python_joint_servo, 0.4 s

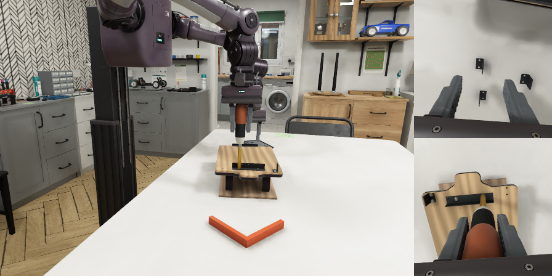R joints 106 48 -123 97 -67 7 36, 494 -274 212, 0 0 -100, -98 -19 0, 34. L joints 78 22 -107 82 -67 -9 -104, 477 87 92, 0 0 -100, -96 -26 0, 50. Torso joints 815. Base. Camera 633 -1108 395, -27 93 -25, 96 28 1
right.servo_j([1.842, 0.845, -2.148, 1.698, -1.173, 0.129, 0.631])
right.gripper.move(0.034)
left.servo_j([1.360, 0.385, -1.869, 1.437, -1.165, -0.150, -1.822])
left.gripper.move(0.050)
torso.move(0.815)
base.move(0.000, 0.000, 0.000)

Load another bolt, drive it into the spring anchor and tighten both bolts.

right.servo_j([1.826, 0.829, -2.147, 1.678, -1.169, 0.124, 0.629])
right.gripper.move(0.000)
left.servo_j([1.359, 0.381, -1.869, 1.430, -1.165, -0.147, -1.824])
